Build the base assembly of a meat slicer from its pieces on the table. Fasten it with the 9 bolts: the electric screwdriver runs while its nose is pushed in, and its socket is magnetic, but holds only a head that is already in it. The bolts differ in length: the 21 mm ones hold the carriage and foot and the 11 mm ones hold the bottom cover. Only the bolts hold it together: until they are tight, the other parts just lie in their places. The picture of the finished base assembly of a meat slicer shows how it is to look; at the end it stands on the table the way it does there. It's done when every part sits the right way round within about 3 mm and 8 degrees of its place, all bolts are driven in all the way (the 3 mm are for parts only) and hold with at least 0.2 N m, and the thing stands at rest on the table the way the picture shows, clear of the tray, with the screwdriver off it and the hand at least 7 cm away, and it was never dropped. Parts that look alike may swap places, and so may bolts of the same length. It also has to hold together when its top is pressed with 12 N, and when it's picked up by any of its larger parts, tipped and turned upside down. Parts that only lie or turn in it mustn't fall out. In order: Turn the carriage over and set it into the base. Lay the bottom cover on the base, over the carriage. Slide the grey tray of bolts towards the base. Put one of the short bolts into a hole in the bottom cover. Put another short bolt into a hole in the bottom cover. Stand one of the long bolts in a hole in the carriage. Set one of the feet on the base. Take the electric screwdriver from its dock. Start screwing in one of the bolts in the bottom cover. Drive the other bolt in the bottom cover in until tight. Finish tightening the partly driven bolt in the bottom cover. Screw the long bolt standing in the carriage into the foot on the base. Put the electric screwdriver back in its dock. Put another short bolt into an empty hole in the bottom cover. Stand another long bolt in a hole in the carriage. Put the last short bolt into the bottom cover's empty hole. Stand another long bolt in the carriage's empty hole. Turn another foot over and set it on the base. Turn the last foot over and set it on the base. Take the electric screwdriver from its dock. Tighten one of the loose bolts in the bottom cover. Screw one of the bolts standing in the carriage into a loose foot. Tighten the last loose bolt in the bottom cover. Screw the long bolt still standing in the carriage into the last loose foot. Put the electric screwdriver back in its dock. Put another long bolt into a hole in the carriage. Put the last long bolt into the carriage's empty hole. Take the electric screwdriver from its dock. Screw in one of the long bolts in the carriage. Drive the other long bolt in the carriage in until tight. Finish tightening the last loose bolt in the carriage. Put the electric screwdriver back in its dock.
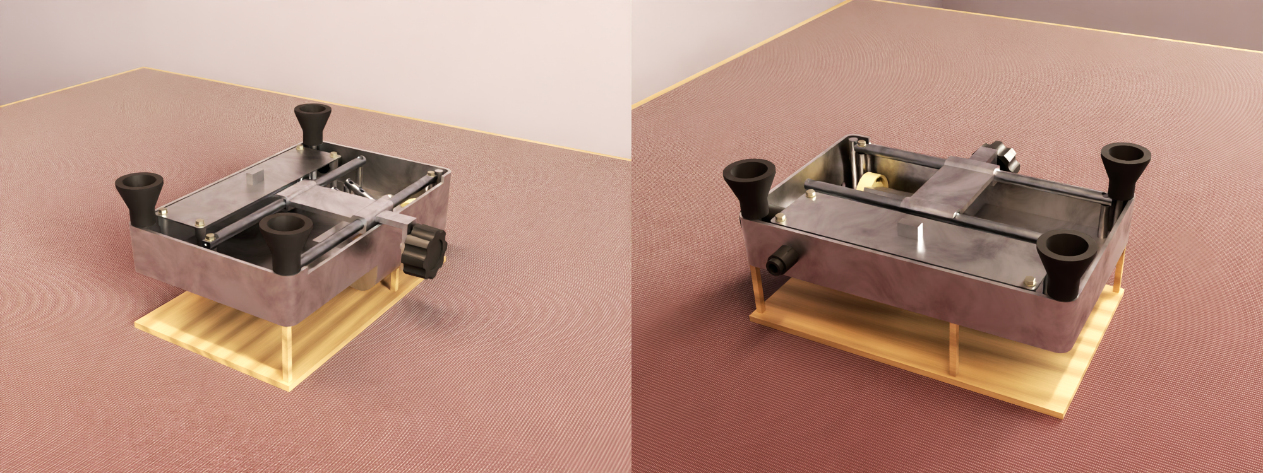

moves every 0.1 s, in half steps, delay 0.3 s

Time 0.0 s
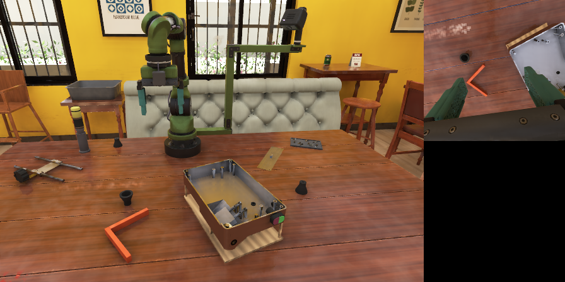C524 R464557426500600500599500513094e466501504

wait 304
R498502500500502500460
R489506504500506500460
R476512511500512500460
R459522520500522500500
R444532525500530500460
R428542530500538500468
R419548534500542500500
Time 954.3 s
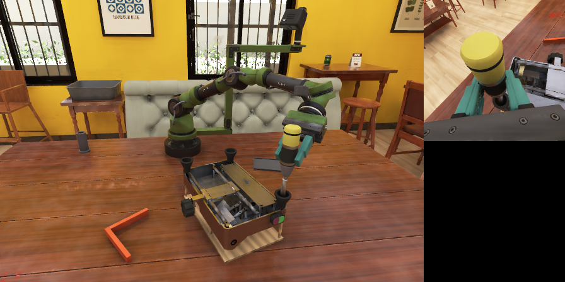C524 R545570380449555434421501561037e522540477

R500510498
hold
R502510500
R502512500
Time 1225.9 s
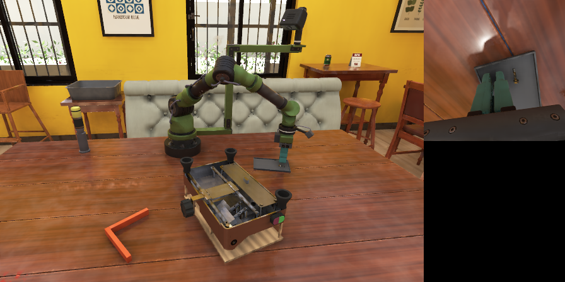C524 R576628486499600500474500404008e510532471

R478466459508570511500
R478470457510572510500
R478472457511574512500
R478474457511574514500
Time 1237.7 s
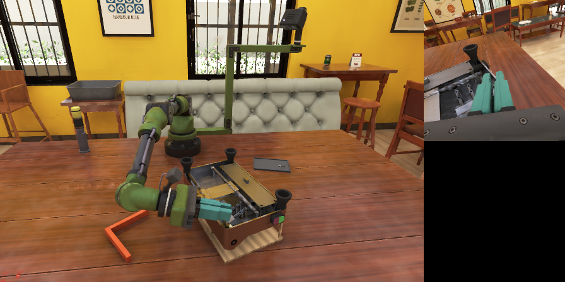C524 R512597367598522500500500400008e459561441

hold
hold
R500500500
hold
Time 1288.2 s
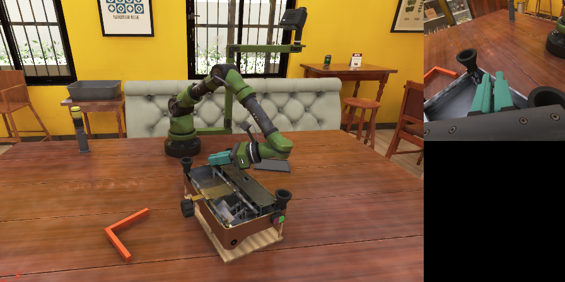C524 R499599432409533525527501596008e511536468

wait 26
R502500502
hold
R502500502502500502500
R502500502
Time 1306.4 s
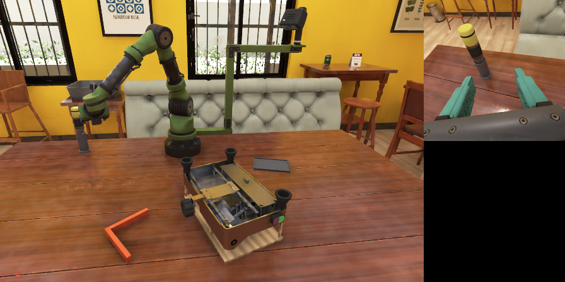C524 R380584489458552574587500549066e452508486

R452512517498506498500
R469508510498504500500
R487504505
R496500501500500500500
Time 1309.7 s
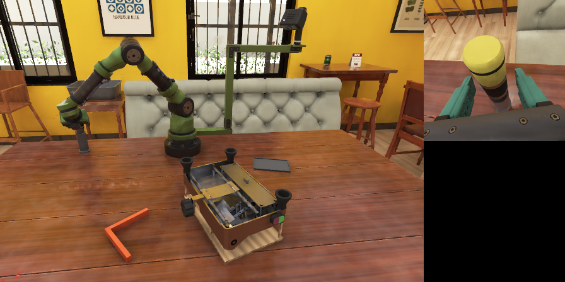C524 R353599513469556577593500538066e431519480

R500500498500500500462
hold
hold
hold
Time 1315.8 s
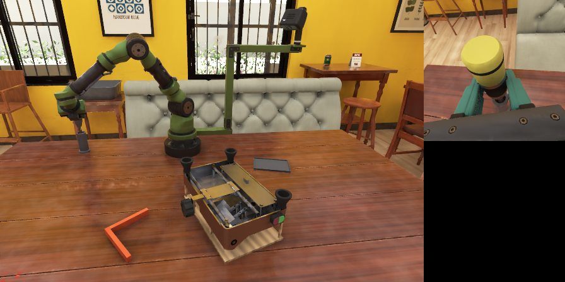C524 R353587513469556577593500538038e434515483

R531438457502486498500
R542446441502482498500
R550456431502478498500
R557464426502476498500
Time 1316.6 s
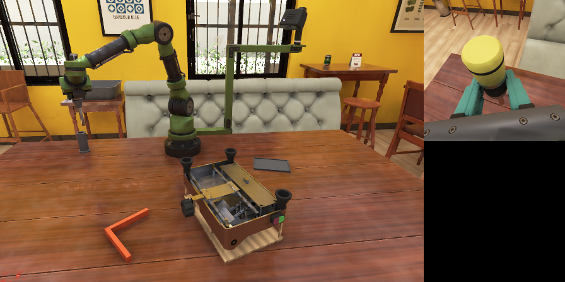C524 R368562493454557568582497558038e453504495

R574482431502474498500
R577486432502474498500
R577488436502476500500
R580488438502476500500
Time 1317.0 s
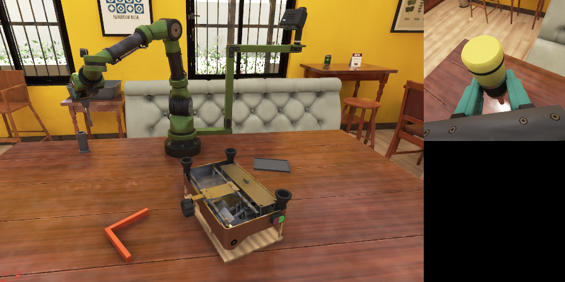C524 R383557477442557559569495572038e460501502

R584488439502474500500
R587488443502474500500
R585490447500474500500
R588492450500476500500
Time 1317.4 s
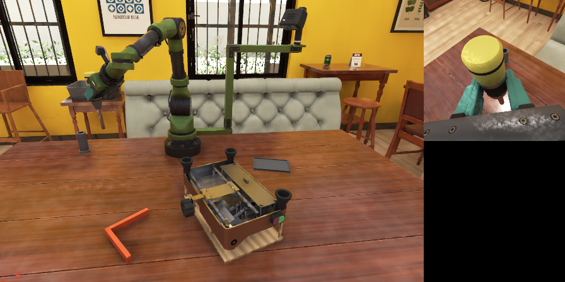C524 R400554463432557547553494584038e464500506

R591494452500476500500
R591496454500474500500
R594498458500474500500
R596500461500474500500
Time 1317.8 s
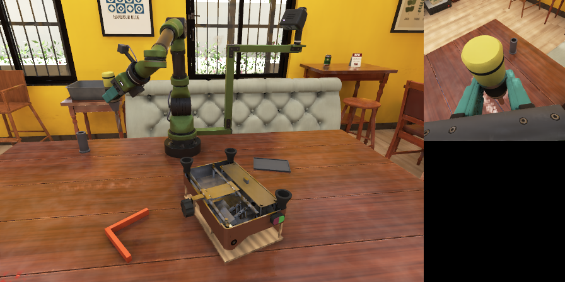C524 R420552451424557533536494593038e466500508

R597502465498474500500
R598504467498474502500
R598504469498472502500
R599508473498472500500
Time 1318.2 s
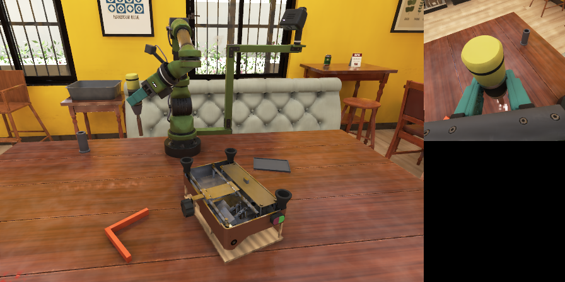C524 R441552442419557517516494599038e469501506

R599512477498474498500
R600514481498474500500
R599518485496472501500
R597524487496472499500
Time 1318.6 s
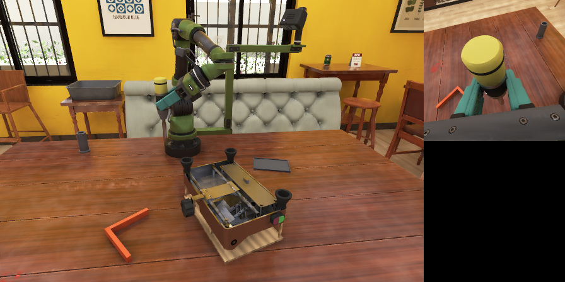C524 R463553435417556498495496600038e473501502

R592528490498474498500
R580528495498478500500
R564522496498482500500
R544516498498486498500
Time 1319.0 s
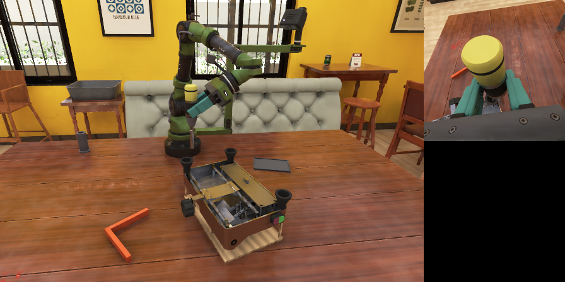C524 R485558432420556480474498597038e479503498

R524508497
R510502500500498500500
hold
hold
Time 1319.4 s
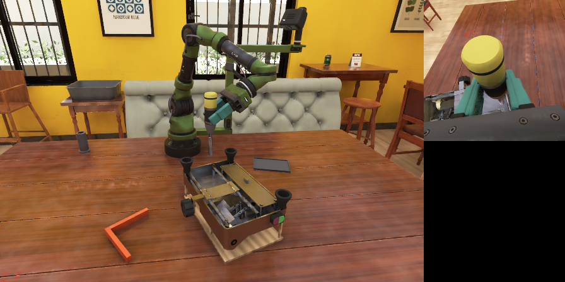C524 R498563431423556469463500593038e484505495

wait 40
R500500500
R502508500
R506520501
R509530502e505506483
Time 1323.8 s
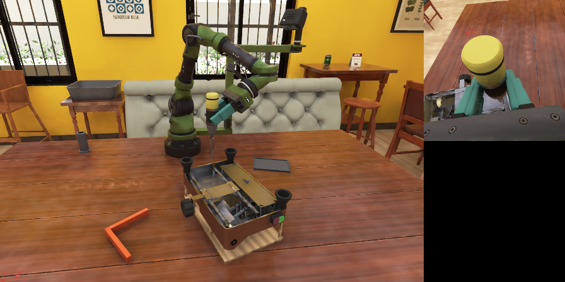C524 R498563431423556469462500593038e485505494

R509534502
R502526500
R502514500
R500506500
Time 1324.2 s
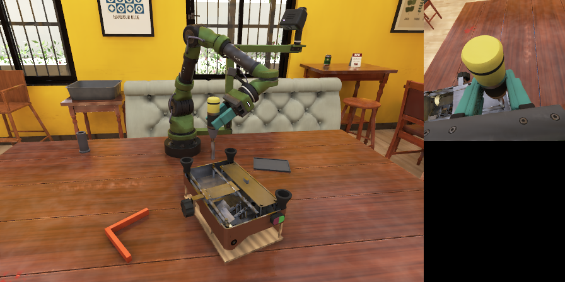C524 R500567431423556469462500593038e486506492

R500504500
R500504500
R500506502
hold
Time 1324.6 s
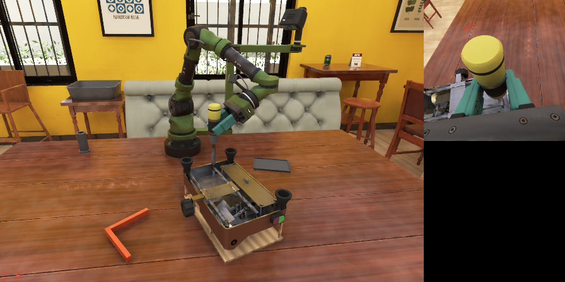C524 R500572431423556469462500593038e487507490

hold
hold
hold
hold
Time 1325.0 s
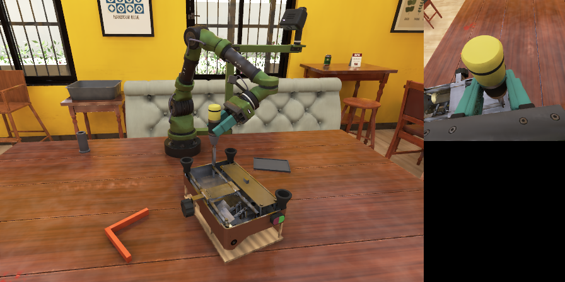C524 R500572431423556468462500593038e487507490

hold
R498508500
hold
R498506502
R500504502500500500500
R500502500
hold
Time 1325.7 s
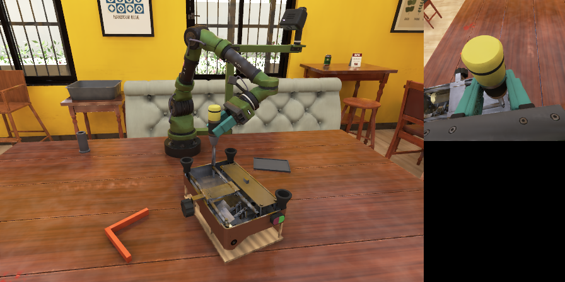C524 R500573431423555469462500593038e487507490

R500502500
hold
hold
hold
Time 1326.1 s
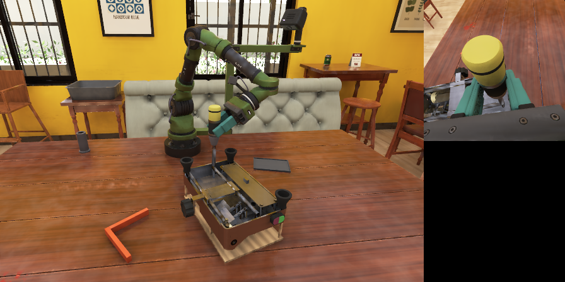C524 R500573431423556468462500592038e487507490

hold
R500502500
R500506502
R498508502
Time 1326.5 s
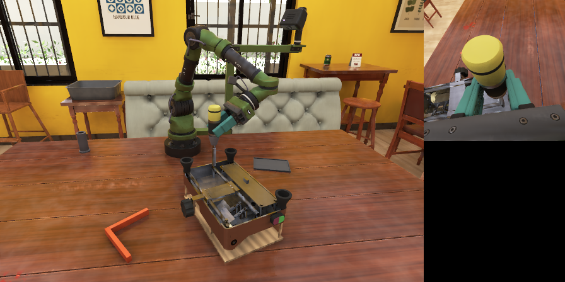C524 R500573431423556469462500593038e487507490

R498508500
hold
R500506500
hold
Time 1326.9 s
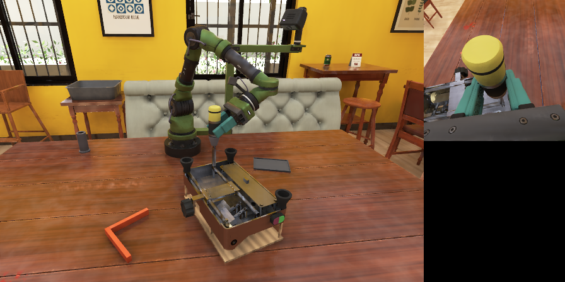C524 R500573431423556468462500593038e487507490

R500506502
R498506502
hold
hold
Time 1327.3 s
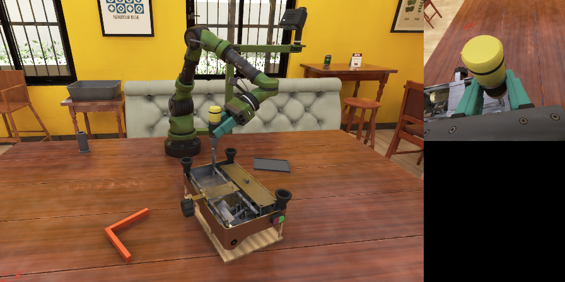C524 R500573431423555468462500593038e487508490

R496506501
hold
R496506499
R498506498
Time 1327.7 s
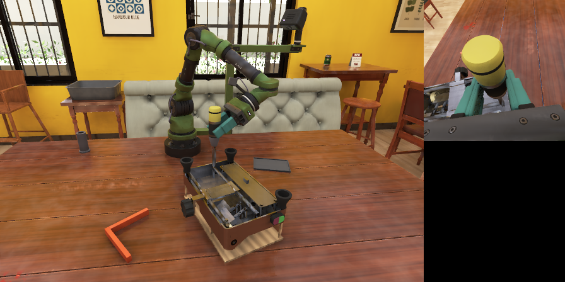C524 R500574431423555468462501592038e487508490

hold
R500506500
hold
R500506500
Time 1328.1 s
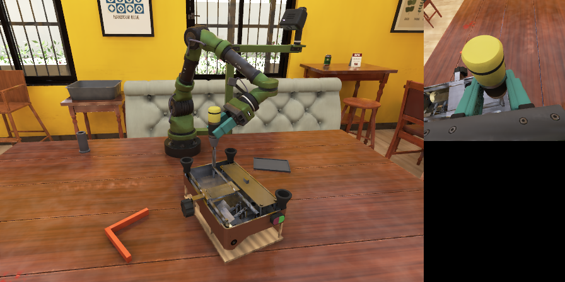C524 R500574431423556468462500593038e487508490

R498506500
hold
hold
hold
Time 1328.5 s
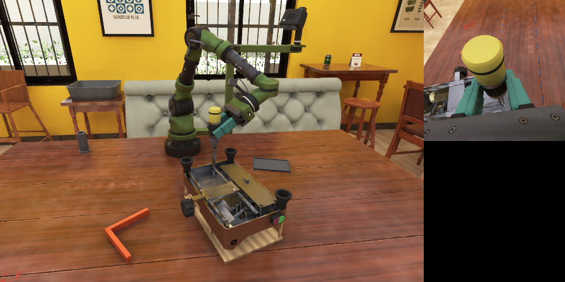C524 R500574431423555468462500593038e487508489

hold
hold
hold
hold
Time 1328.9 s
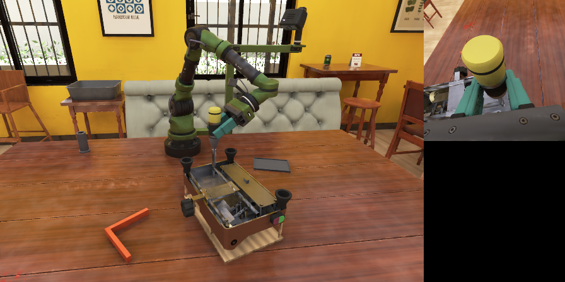C524 R500574431423556468462500593038e487508489

hold
hold
hold
hold
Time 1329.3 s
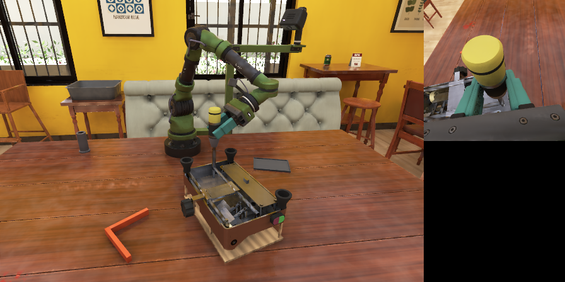C524 R500574431423556468462500593038e487508489

hold
hold
hold
hold
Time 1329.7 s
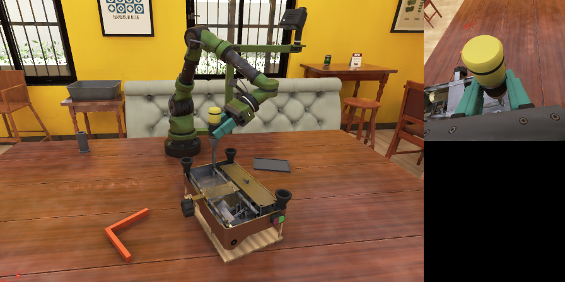C524 R500574431423556468462500593038e487508489

hold
hold
hold
hold
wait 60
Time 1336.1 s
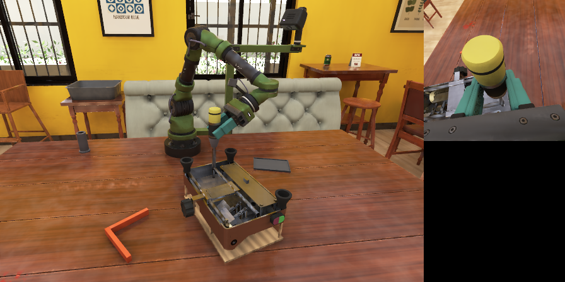C524 R500574431423556468462500593038e487508489

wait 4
R498502500
R498498500
R500490498
R500478492
R502464477500498502500
R504460458498494500500
R506464438498492500500
R507470419500490500500
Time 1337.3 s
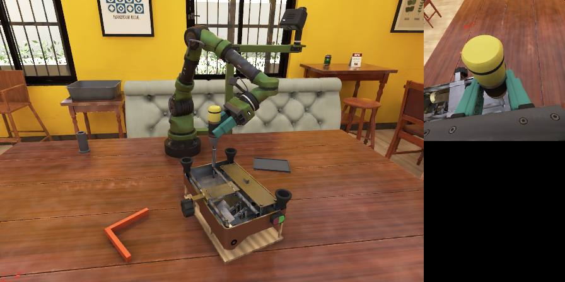C524 R500572430423556469462500593038e487507490

R510474404500488500500
R511480398498488500500
R511484396498488500500
R512490394498486500500
